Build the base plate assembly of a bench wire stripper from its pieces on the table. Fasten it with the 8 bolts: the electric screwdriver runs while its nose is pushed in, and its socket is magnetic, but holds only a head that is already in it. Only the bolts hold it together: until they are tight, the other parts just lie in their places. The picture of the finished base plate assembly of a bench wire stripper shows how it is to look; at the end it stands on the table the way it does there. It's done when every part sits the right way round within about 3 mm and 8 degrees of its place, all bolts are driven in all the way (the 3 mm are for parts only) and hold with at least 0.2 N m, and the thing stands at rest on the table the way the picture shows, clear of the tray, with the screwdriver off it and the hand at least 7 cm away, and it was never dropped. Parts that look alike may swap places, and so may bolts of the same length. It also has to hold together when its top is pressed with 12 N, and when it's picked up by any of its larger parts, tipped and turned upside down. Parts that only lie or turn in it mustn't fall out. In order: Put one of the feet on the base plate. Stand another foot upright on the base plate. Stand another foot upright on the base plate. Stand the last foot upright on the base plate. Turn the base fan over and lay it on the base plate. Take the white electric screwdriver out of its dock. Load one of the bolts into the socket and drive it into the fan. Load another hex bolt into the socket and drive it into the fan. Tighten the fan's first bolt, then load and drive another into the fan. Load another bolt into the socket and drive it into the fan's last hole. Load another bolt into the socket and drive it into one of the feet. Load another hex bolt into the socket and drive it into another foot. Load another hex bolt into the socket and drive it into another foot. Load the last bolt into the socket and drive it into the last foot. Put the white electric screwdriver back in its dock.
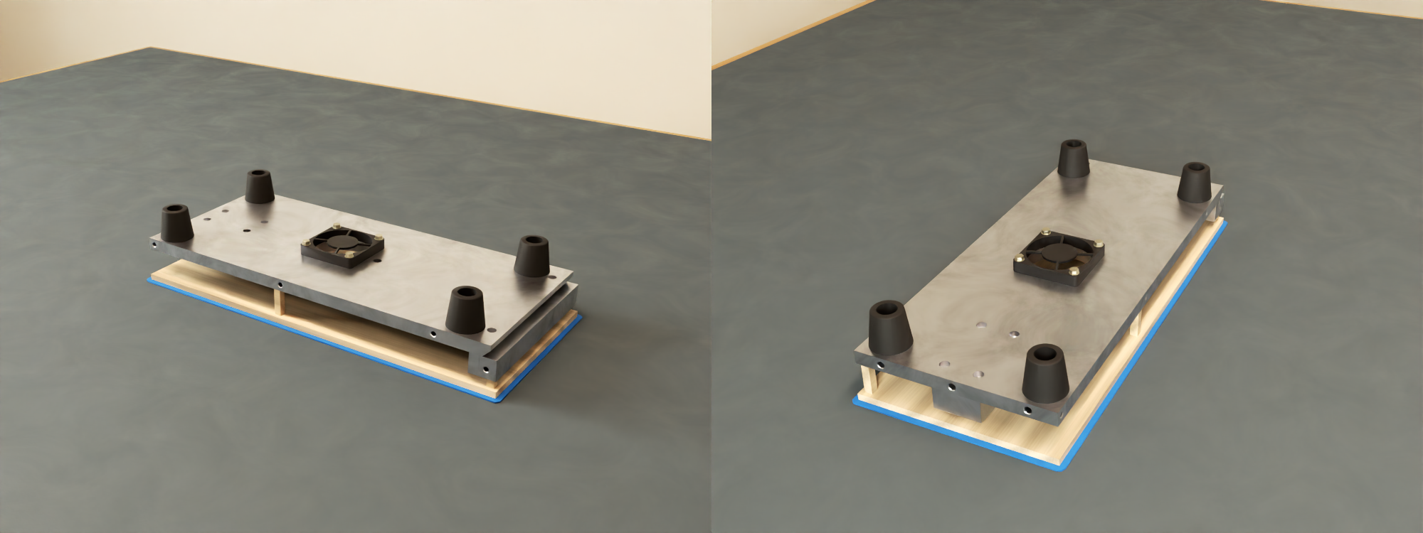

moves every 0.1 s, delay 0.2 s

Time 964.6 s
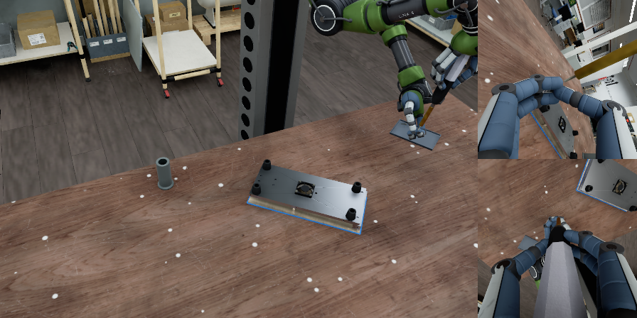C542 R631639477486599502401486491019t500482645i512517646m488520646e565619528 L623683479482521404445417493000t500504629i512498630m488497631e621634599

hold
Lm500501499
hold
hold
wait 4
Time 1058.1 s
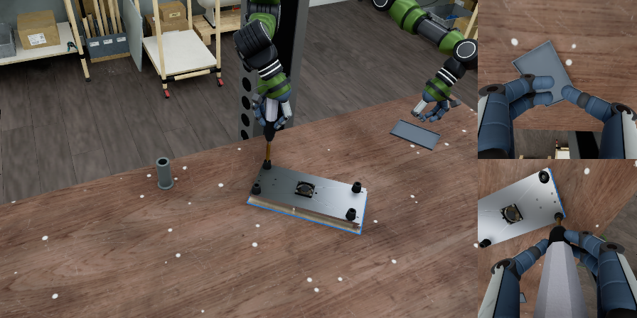C542 R524677480501600500417501556019t500483645i512517645m488519645e520643574 L653706524500600500407500463009t500514630i512488631m488488631e627635605

R500502501
R500501501
R500502501
R499503500
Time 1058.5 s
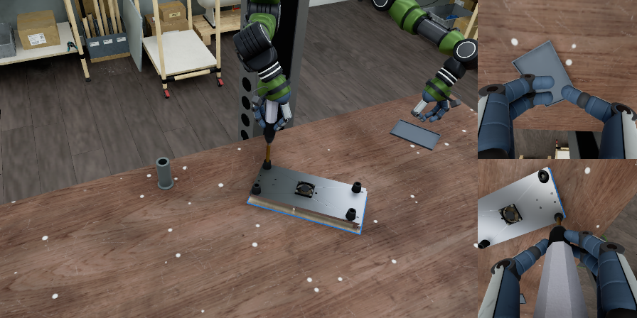C542 R524679480501600500417501556019t500483645i512517645m488519645e520643574 L653706524500600500407500463009t500514630i512488631m488488631e627635605

R499503500
R499504500
R499503501
hold
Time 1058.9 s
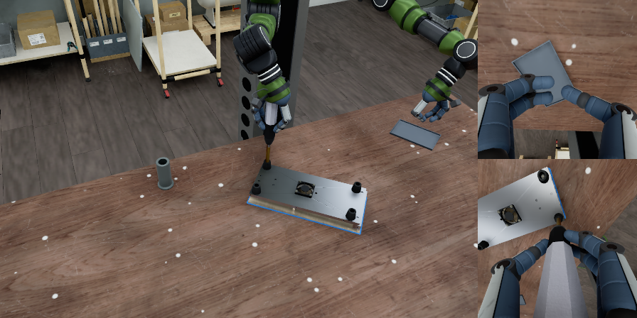C542 R524680480501600500417500556019t500483645i512517645m488519645e520643574 L653706524500600500407500463009t500514630i512488631m488488631e627635605

hold
hold
hold
hold
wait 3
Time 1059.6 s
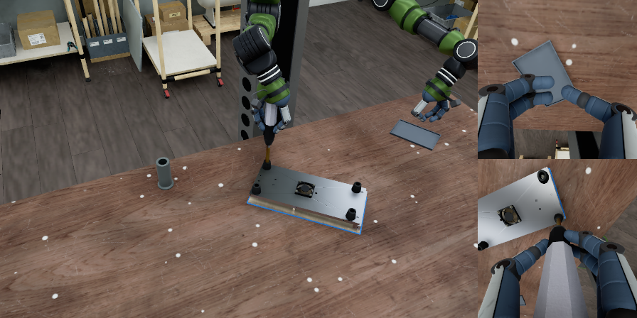C542 R524680480501600500417501556019t500483645i512517645m488519645e520643574 L653706525500600500407500463009t500514630i512488631m488488631e627635605

hold
R500499501
R499496501
R500496501
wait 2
R500498501
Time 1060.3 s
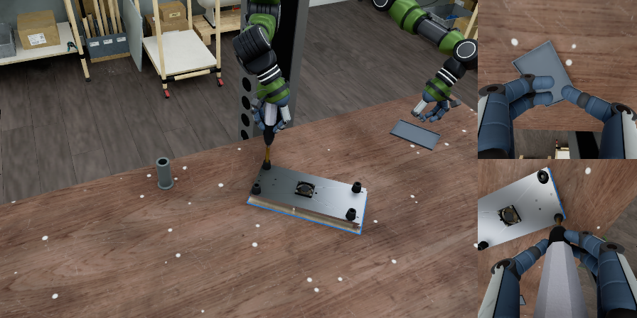C542 R524680480501600500417501556019t500483645i512517645m488519645e520643574 L653706524500600500407500463009t500514630i512488631m488488631e627635605

R501500501
R501503500
hold
R500501501
hold
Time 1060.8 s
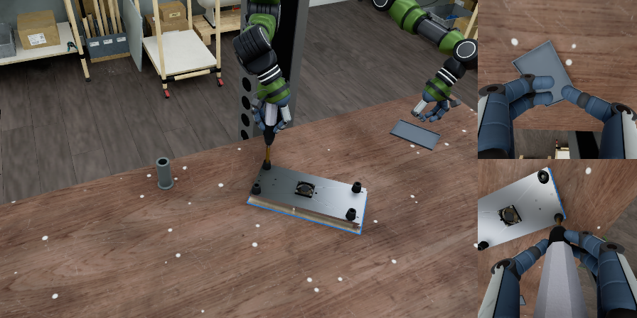C542 R524681480501600500417501556019t500483645i512517645m488519645e520643574 L653706525500600500407500463009t500514630i512488631m488488631e627635605

hold
hold
hold
hold
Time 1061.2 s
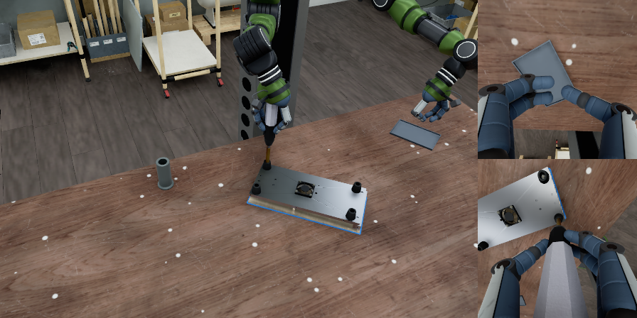C542 R524681480500600500417500556019t500483645i512517645m488519645e520643574 L653706525500600500407500463009t500514630i512488631m488488631e627635605

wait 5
R500502501
R500503501
hold
hold
hold
hold
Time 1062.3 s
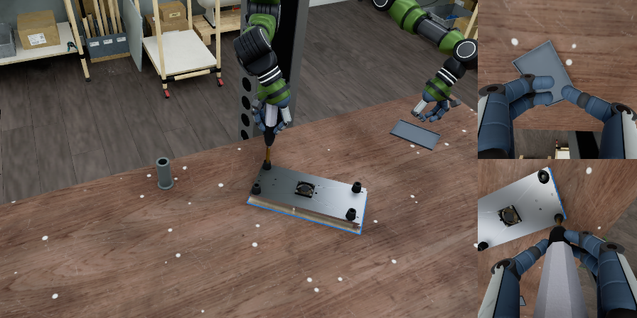C542 R524681480500600500417500556019t500483645i512517645m488519645e520643574 L653706525500600500407500463009t500514630i512488631m488488631e627635605

hold
hold
R499503501
hold
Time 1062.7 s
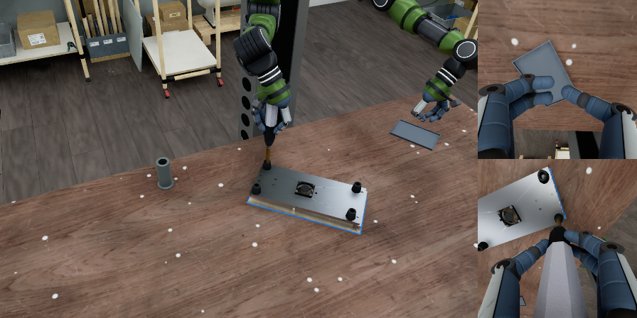C542 R524681480500600500417500556019t500483645i512517645m488519645e520643574 L653706525500600500407500463009t500514630i512488631m488488631e627635605

hold
R500503501
R500504501
hold
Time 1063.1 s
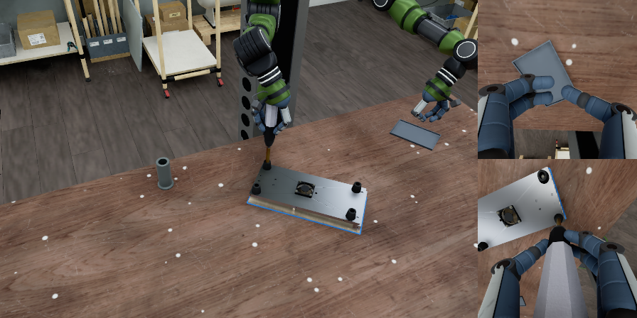C542 R524681480500600500417500556019t500483645i512517645m488519645e520643574 L653706525500600500407500463009t500514630i512488631m488488631e627635605

hold
hold
R499503502
R499504502
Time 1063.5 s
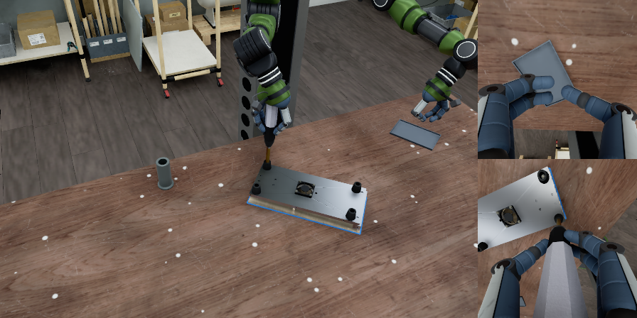C542 R524682480500600500417500556019t500483645i512517645m488519645e520643574 L653706525500600500407500463009t500514630i512488631m488488631e627635605

hold
hold
hold
R500504501
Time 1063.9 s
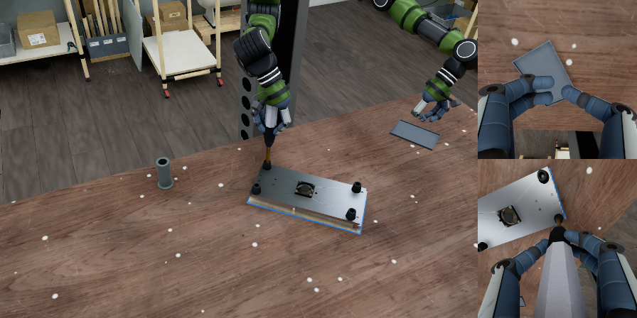C542 R524682480500600500417500556019t500483645i512517645m488519645e520643574 L653706525500600500407500463009t500514630i512488631m488488631e627635605

hold
hold
hold
R499504501
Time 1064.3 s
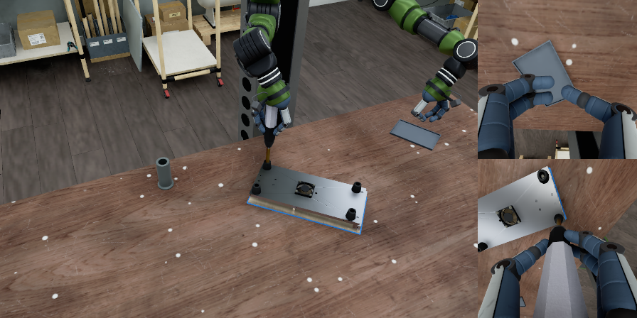C542 R524682480500600500417500556019t500483645i512517645m488519645e520643574 L653706525500600500407500463009t500514630i512488631m488488631e627635605

hold
hold
R500504502
hold
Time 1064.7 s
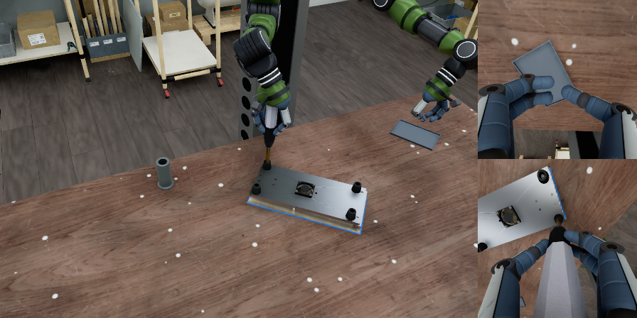C542 R524682480500600500417500556019t500483645i512517645m488519645e520643574 L653706525500600500407500463009t500514630i512488631m488488631e627635605

hold
hold
R499504501
hold
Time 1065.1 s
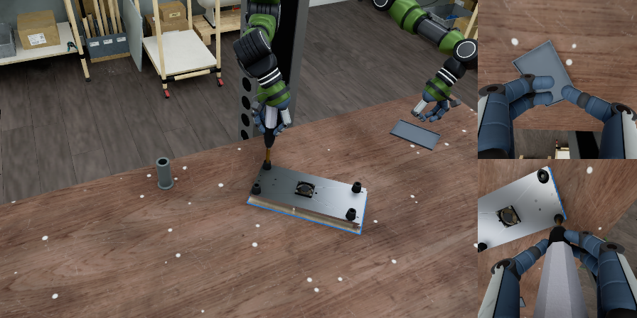C542 R524682480500600500417500556019t500483645i512517645m488519645e520643574 L653706525500600500407500463009t500514630i512488631m488488631e627635605

hold
Ri500477489
R500504501
hold
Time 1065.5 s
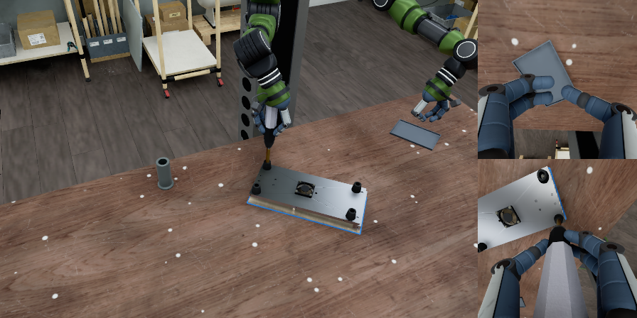C542 R524683480500600500417500556019t500483645i512517645m488519645e520643574 L653706525500600500407500463009t500514630i512488631m488488631e627635605

hold
hold
R499504502
hold
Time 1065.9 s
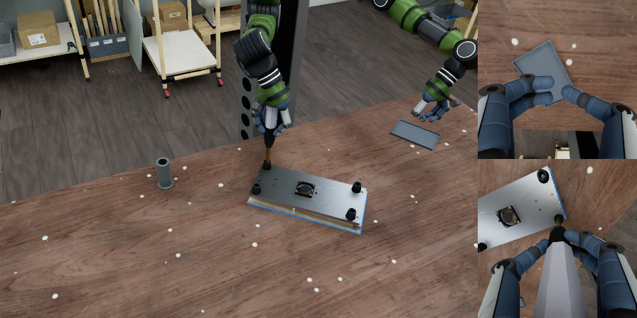C542 R524683480500600500417500556019t500483645i512517645m488519645e520643574 L653706525500600500407500463009t500514630i512488631m488488631e627635605

hold
hold
hold
R500504501
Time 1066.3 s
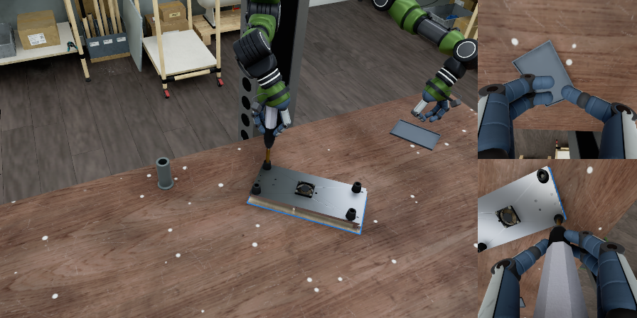C542 R524683480500600500417500556019t500483645i512517645m488519645e520643574 L653706525500600500407500463009t500514630i512488631m488488631e627635605

hold
hold
hold
R499504501
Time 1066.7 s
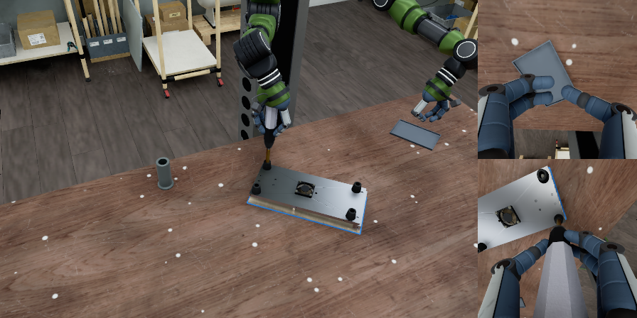C542 R524683480500600500417500556019t500483645i512517645m488519645e520643574 L653706525500600500407500463009t500514630i512488631m488488631e627635605

hold
hold
hold
hold
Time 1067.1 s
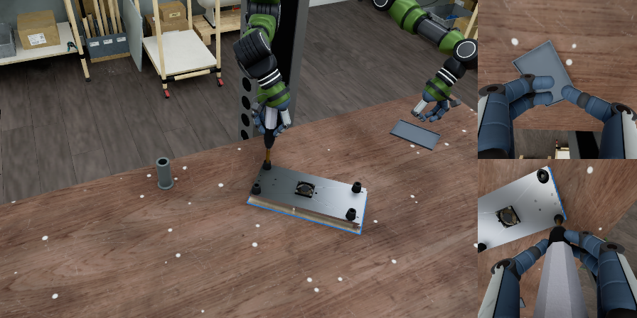C542 R524683480500600500417500556019t500483645i512517645m488519645e520643574 L653706525500600500407500463009t500514630i512488631m488488631e627635605

R500504502
hold
hold
hold
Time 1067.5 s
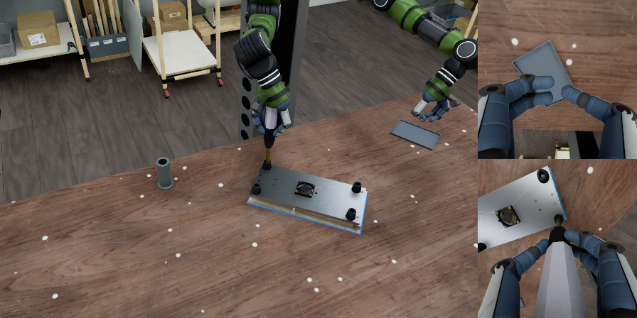C542 R524683480500600500417501556019t500483645i512517645m488520645e520643574 L653706525500600500407500463009t500514630i512488631m488488631e627635605

hold
hold
hold
hold
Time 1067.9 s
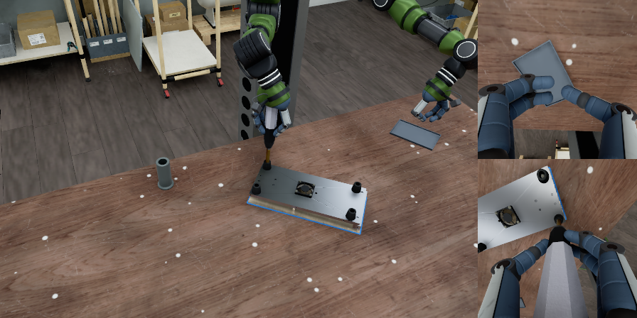C542 R524683480500600500417501556019t500483645i512517645m488520645e520643574 L653706525500600500407500463009t500514630i512488631m488488631e627635605

hold
hold
hold
hold
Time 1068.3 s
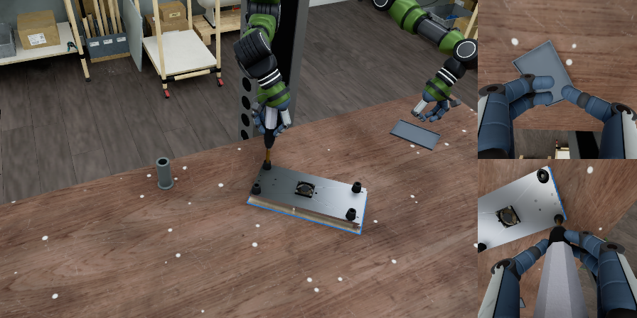C542 R524683480500600500417500556019t500483645i512517645m488520645e520643574 L653706525500600500407500463009t500514630i512488631m488488631e627635605

hold
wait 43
R499502501
R499493501
R499483501
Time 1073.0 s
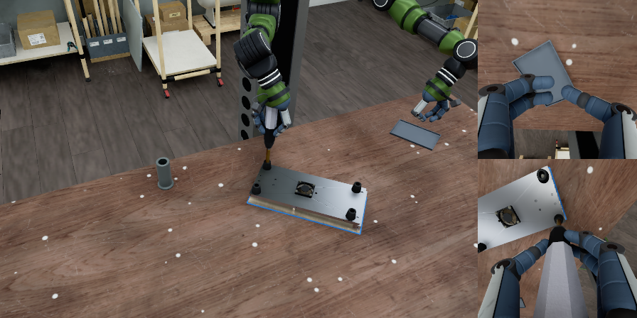C542 R524683480500600500417500556019t500483645i512517645m488520645e520643574 L653706525500600500407500463009t500514630i512488631m488488631e627635605

R496475501500501500500
R490468500500503500500
R476468499500507500500
R461469497500510500500
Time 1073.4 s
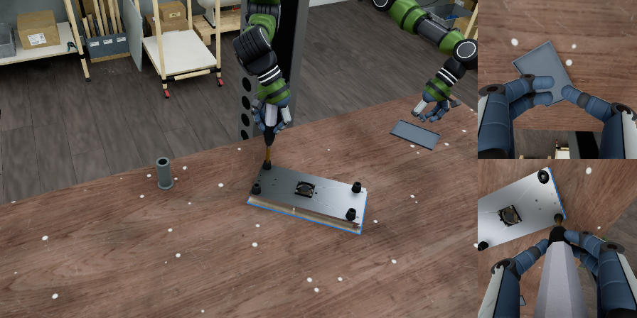C542 R524678480501600500417501556019t500483645i512517645m488519645e520643573 L653706524500600500407500463009t500514630i512488631m488488631e627635605

R448473496500514501500
R440475495500516501500
R437478494500517501500 L500500501
R435479494500517501500
